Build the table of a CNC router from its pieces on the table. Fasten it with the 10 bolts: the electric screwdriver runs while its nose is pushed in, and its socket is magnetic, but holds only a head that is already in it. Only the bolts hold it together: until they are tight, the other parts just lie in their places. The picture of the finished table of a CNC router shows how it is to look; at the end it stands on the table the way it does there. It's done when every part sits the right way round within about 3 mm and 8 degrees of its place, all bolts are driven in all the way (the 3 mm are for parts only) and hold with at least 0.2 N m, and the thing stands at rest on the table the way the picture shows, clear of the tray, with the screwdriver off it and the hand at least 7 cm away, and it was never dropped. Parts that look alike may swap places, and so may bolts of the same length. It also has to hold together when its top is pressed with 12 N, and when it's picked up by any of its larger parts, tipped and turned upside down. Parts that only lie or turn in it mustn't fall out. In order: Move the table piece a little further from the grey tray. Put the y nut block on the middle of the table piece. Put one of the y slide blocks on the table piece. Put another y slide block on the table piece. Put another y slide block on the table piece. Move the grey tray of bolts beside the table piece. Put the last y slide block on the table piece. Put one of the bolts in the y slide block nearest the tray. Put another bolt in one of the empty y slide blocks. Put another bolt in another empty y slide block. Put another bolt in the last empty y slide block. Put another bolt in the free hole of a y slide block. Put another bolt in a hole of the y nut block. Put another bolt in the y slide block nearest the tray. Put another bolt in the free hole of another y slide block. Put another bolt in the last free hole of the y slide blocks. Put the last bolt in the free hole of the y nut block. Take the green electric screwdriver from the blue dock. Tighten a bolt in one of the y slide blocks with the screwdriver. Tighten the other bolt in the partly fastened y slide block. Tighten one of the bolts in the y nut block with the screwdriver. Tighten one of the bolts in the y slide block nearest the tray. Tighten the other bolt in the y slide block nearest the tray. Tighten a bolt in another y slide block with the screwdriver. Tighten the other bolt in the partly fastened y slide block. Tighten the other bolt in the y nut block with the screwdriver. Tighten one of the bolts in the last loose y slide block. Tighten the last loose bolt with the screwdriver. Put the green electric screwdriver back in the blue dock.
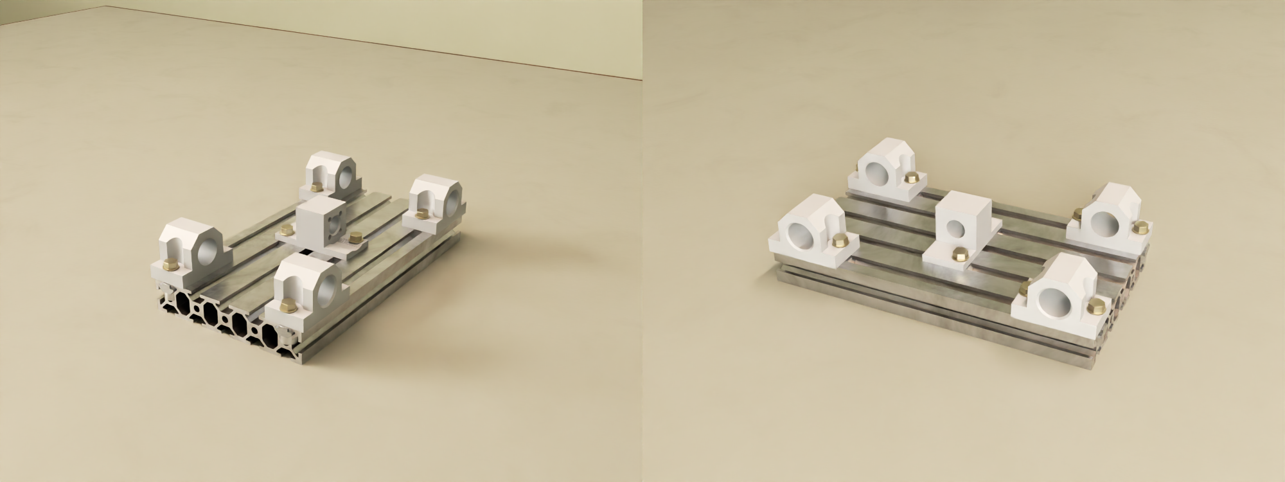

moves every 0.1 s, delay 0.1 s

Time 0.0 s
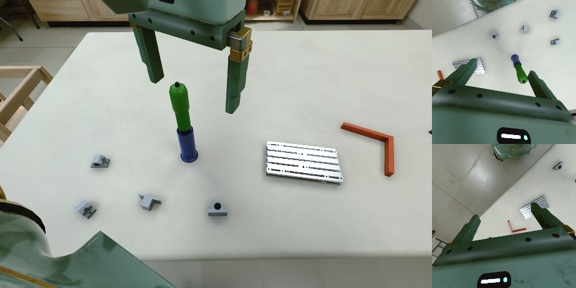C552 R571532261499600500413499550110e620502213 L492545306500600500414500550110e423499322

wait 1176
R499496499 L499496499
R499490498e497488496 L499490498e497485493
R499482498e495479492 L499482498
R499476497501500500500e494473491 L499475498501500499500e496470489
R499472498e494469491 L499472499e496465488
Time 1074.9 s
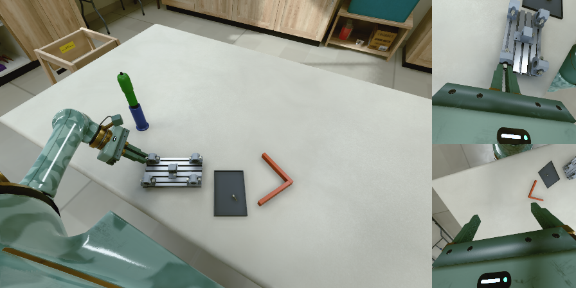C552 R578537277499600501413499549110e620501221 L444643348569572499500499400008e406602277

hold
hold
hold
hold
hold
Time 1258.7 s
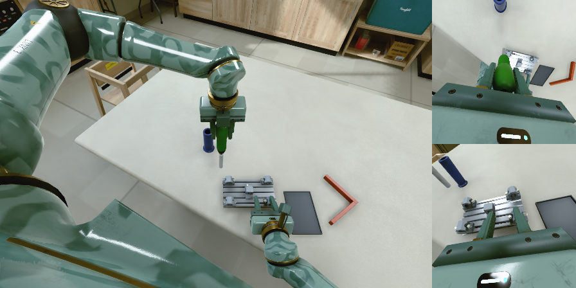C552 R539667323501546589600499500039e579609222 L505619349500600500600500500036e436541340

hold
hold
hold
hold
hold
hold
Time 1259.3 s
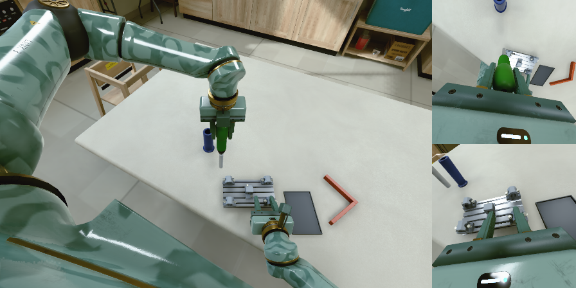C552 R539667323501546589600499500039e579609222 L505619349500600500600500500036e436541340

hold
hold
hold
hold
hold
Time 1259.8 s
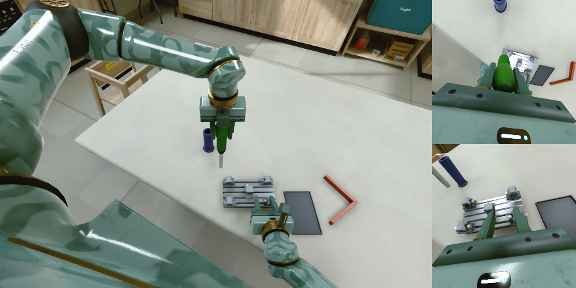C552 R539667323501546589600499500039e579609222 L505619349500600500600500500036e436541340

hold
hold
hold
hold
hold
hold
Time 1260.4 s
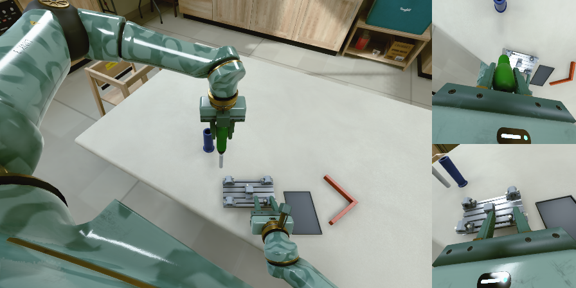C552 R539667323501546589600499500039e579609222 L505619349500600500600500500036e436541340

hold
hold
hold
hold
hold
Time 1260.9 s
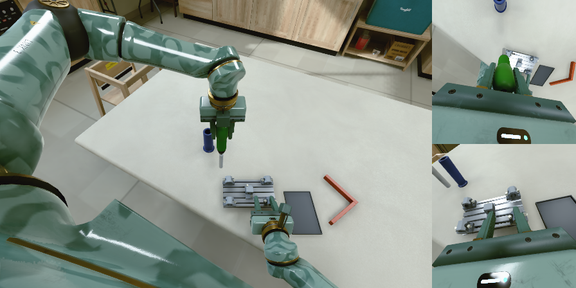C552 R539667323501546589600499500039e579609222 L505619349500600500600500500036e436541340

hold
hold
hold
hold
hold
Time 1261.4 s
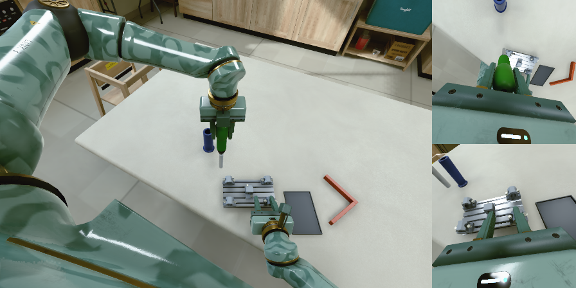C552 R539667323501546589600499500039e579609222 L505619349500600500600500500036e436541340

hold
hold
hold
hold
hold
hold
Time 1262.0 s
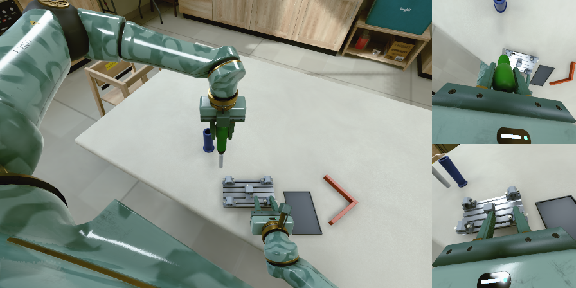C552 R539667323501546589600499500039e579609222 L505619349500600500600500500036e436541340

hold
hold
hold
hold
hold
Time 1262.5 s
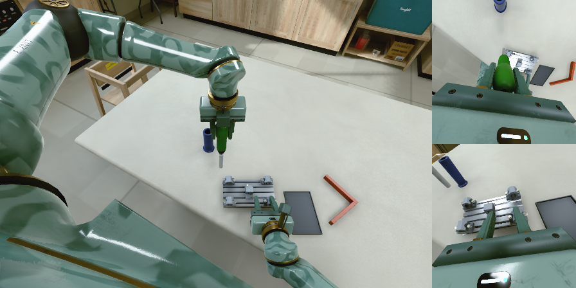C552 R539667323501546589600499500039e579609222 L505619349500600500600500500036e436541340

hold
hold
hold
hold
hold
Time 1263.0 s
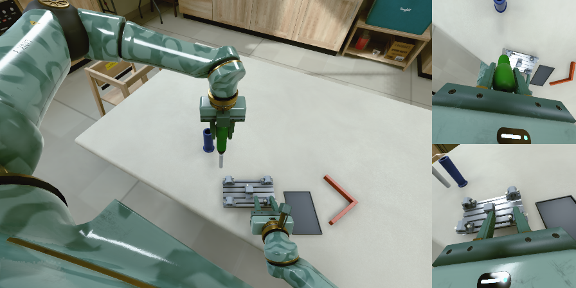C552 R539667323501546589600499500039e579609222 L505619349500600500600500500036e436541340

hold
hold
hold
hold
hold
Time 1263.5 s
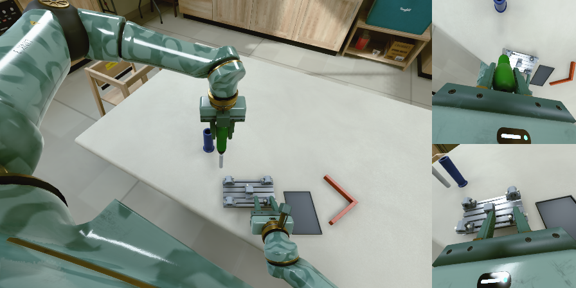C552 R539667323501546589600499500039e579609222 L505619349500600500600500500036e436541340

hold
hold
hold
hold
hold
hold
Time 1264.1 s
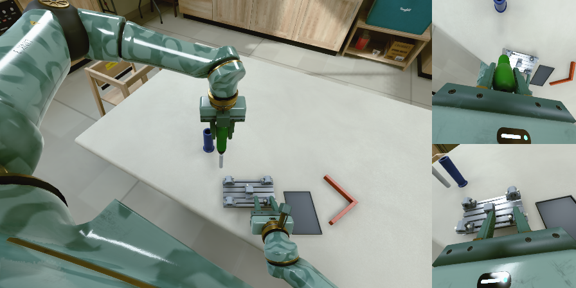C552 R539667323501546589600499500039e579609222 L505619349500600500600500500036e436541340

hold
hold
hold
hold
hold
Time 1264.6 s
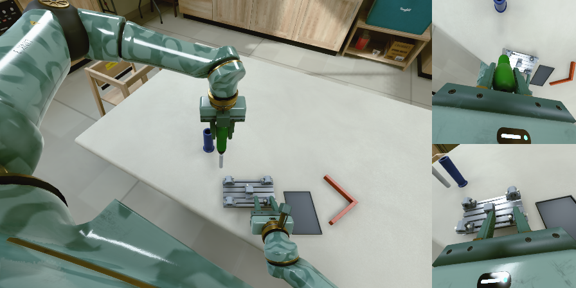C552 R539667323501546589600499500039e579609222 L505619349500600500600500500036e436541340

hold
hold
hold
hold
hold
hold
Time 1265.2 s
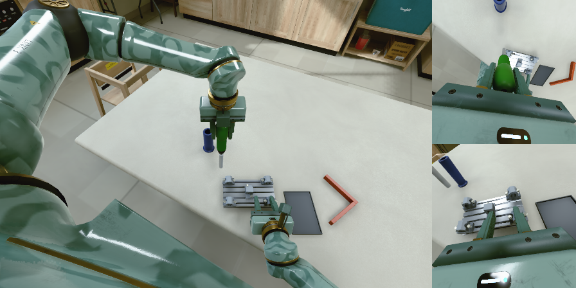C552 R539667323501546589600499500039e579609222 L505619349500600500600500500036e436541340

hold
hold
hold
hold
hold
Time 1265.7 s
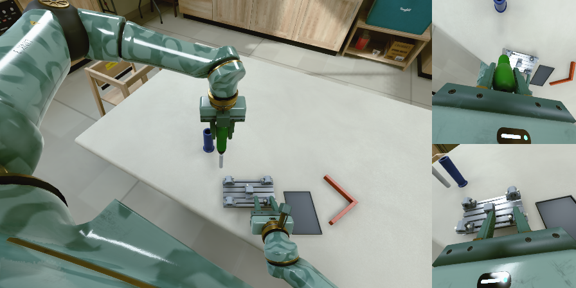C552 R539667323501546589600499500039e579609222 L505619349500600500600500500036e436541340

hold
hold
hold
hold
hold
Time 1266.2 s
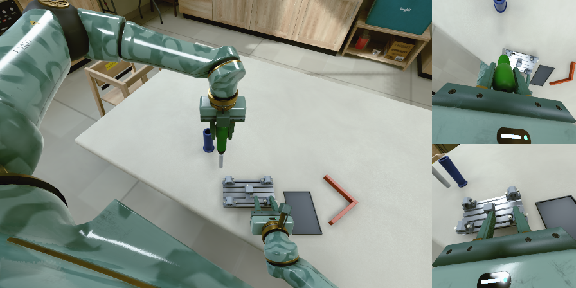C552 R539667323501546589600499500039e579609222 L505619349500600500600500500036e436541340

hold
hold
hold
hold
hold
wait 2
